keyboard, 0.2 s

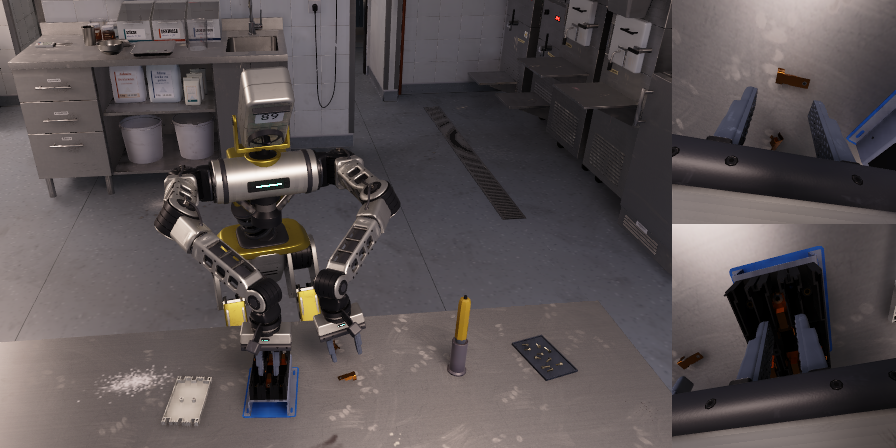R -156 1005 1106, 0 100 0, -100 0 -1, 23. L 24 1016 1177, 17 98 5, -95 18 -26, 52. Base. Camera 1864, 0 49 87, 100 0 0

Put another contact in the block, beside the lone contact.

R> a1 r26 w4 q1 l2 L> a1 f19 s1 k1 q1
